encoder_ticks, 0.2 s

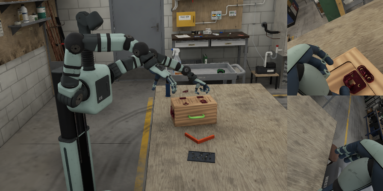R joints 162 15 36 96 44 -30 -13, 530 -140 473, 0 0 -100, 100 0 0, 81, tips 13 -10 103, 18 89 104, 3 89 105, -11 90 102. L joints 119 51 -16 54 -33 -24 3, 564 573 199, 20 -39 -90, -90 -44 -1, 30, tips 13 -10 91, 13 -68 91, 5 -37 62, -9 -34 55. Torso joints 755. Base. Camera 926 -1287 892, -37 86 -34, 92 38 -5
3893,2219,2463,3138,2552,1710,1896,81,13,-10,103,18,89,104,3,89,105,-11,90,102,3401,2625,1862,2660,1675,1781,2082,30,13,-10,91,13,-68,91,5,-37,62,-9,-34,55,755,0,0,2048

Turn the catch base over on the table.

3893,2219,2463,3137,2551,1710,1896,81,13,-10,103,18,89,104,3,89,105,-11,90,102,3416,2621,1853,2666,1677,1776,2083,30,13,-10,90,13,-68,91,5,-37,62,-9,-34,55,755,0,0,2048
